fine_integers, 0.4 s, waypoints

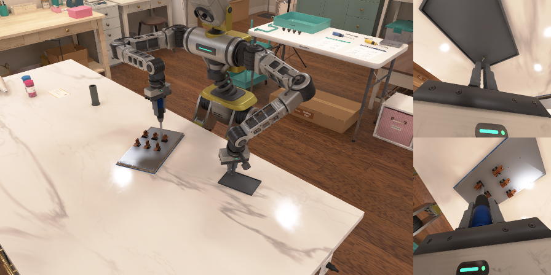R 365 -44 928, 1 2 -100, 100 -5 1, 31. L 336 343 790, -18 -25 -95, 82 -58 0, 8. Base. Camera 1246 1035 1683, -62 -56 -54, -67 74 0
36501,-4354,92823,-22703,-21567,-302,3097,33596,34325,78997,26408,13695,-4107,760,0,0,0

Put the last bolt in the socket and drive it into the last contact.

36526,-4219,92919,-22671,-21524,-268,0,33603,34328,78990,26416,13702,-4121,1760,5,-6,-3
